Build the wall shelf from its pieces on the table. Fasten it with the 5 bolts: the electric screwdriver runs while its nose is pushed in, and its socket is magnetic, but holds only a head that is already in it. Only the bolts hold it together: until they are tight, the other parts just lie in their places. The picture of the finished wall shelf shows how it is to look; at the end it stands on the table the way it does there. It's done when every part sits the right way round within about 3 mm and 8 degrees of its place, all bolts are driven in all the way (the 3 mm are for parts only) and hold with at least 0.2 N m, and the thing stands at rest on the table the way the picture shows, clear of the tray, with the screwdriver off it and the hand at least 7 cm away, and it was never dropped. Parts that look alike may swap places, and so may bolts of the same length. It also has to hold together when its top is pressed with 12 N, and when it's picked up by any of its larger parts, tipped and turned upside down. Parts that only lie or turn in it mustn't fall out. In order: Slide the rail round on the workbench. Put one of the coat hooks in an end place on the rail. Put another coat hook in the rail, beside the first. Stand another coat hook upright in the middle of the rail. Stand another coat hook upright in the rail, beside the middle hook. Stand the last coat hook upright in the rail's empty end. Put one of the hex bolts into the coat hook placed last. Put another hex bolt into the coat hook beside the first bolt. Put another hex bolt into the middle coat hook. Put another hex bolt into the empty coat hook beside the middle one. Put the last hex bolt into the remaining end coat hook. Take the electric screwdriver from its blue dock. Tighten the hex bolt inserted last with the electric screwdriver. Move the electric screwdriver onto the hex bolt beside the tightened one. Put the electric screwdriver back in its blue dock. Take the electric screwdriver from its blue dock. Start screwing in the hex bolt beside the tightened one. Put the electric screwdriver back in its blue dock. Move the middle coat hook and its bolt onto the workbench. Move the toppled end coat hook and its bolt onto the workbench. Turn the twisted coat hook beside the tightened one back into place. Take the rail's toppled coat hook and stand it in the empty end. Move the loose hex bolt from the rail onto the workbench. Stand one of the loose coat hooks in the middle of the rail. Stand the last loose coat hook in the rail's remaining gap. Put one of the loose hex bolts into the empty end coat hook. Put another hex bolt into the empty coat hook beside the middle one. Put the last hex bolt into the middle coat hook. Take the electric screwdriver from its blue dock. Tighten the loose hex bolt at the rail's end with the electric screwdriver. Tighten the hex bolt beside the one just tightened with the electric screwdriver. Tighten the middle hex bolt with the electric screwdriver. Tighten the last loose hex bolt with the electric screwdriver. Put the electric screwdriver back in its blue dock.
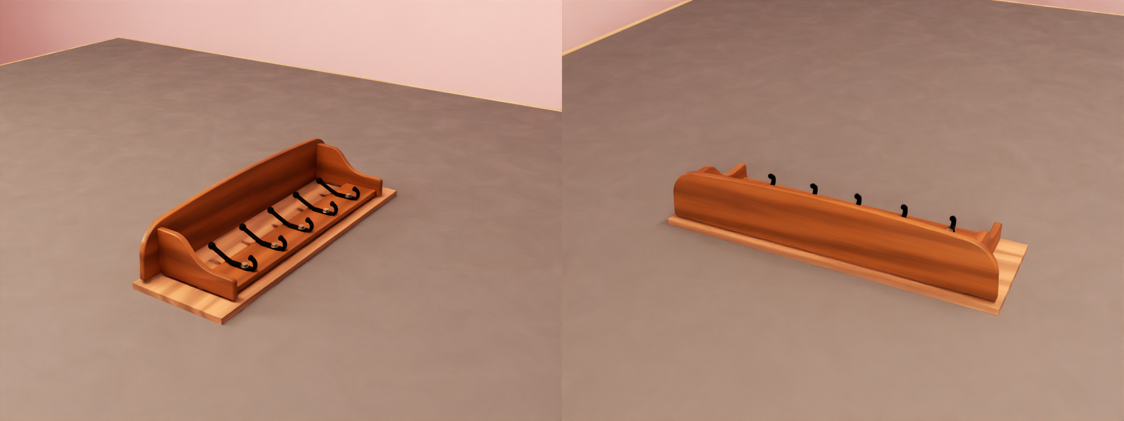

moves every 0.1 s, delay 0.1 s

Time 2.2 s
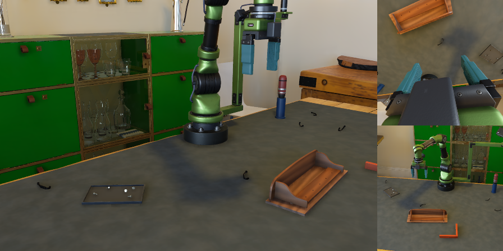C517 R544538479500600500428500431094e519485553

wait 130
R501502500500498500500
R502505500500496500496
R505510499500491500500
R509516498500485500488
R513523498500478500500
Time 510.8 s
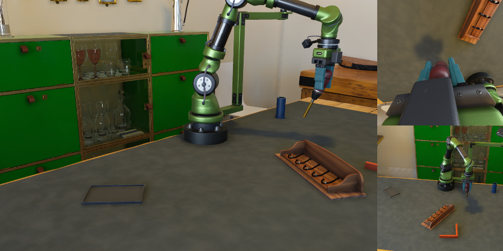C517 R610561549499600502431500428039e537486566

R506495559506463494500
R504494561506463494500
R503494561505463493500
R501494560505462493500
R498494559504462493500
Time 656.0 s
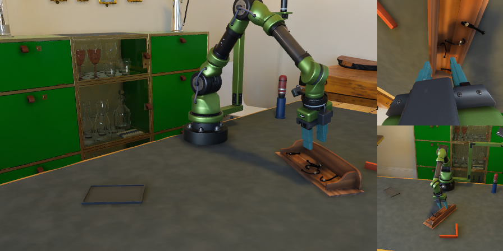C517 R592595502518595525412527460039e543496539

R498503497513537502493
R498503495514536502500
R498503494514536503496
R498503494515535503500
R497503493515535503500
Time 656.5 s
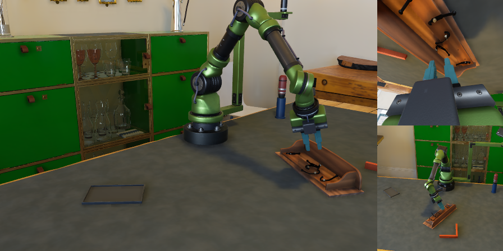C517 R591597499534589531409523534022e543498536

R497504493515533503500
R498506493514528502500
R499509494511523502500
R499510496508518502500
R499510497505512501500
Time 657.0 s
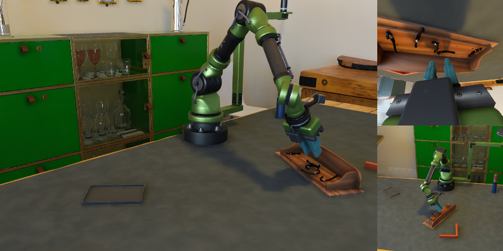C517 R590600496547583531440504580022e544500532

R500509497503506500500
R500507499502502500500
R500505500
R500503500
R500501500499500500500
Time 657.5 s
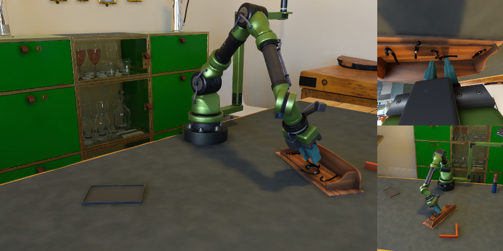C517 R590605495549581531447499585022e545503530

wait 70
R500500500500500500490
hold
hold
hold
hold
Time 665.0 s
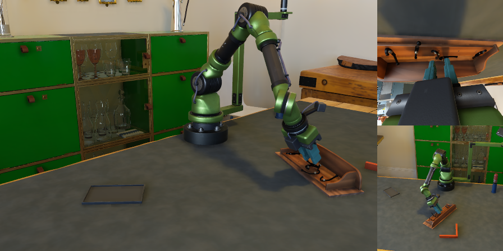C517 R590605495549582531447500585019e545503530

hold
R500501500
R500503500
R500505500
R500506499500501500500
R500506499
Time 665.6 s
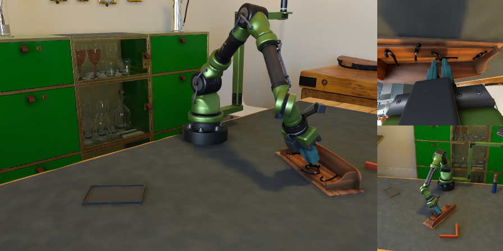C517 R590606495549582531447500585012e546503530

R500505500
R500503500
R500502500
R500501500500500500488
hold
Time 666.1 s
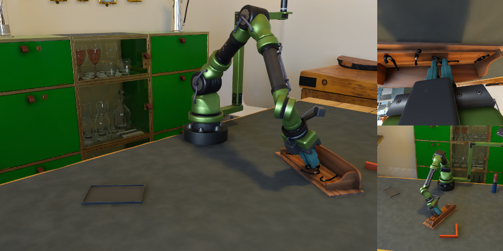C517 R590608494549582530448500585012e546505529

hold
hold
hold
hold
hold
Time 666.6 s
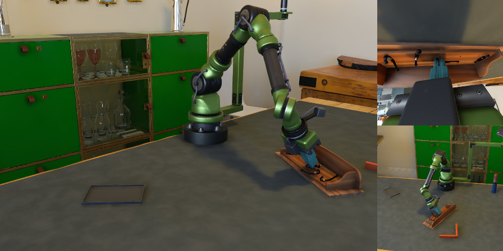C517 R590608494549582530448500585001e546505528

hold
hold
hold
hold
Re495499497
hold
